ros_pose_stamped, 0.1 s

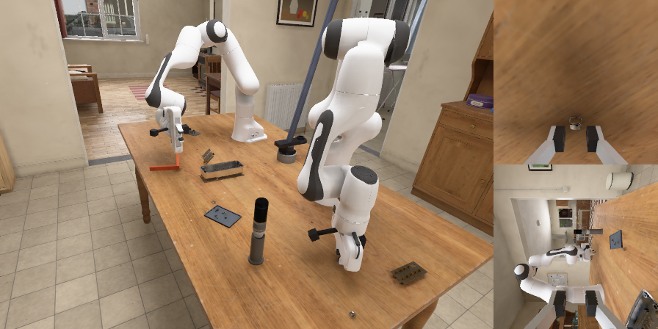R 552 -35 200, 0 100 0, 0 0 -100, 22. L 286 647 26, 0 0 -100, -57 -82 -1, 23. Camera 879 1028 630, -47 -76 -45, -87 50 6
right_pose: {position: {x: 0.5520, y: -0.0346, z: 0.1999}, orientation: {x: -0.709, y: 0.000, z: 0.002, w: 0.705}}
right_gripper: {position: 0.0220}
left_pose: {position: {x: 0.2860, y: 0.6466, z: 0.0258}, orientation: {x: -0.955, y: 0.298, z: -0.002, w: 0.003}}
left_gripper: {position: 0.0235}

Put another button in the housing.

right_pose: {position: {x: 0.5520, y: -0.0348, z: 0.1999}, orientation: {x: -0.709, y: 0.000, z: 0.002, w: 0.706}}
left_pose: {position: {x: 0.2860, y: 0.6467, z: 0.0178}, orientation: {x: -0.955, y: 0.297, z: -0.001, w: -0.001}}
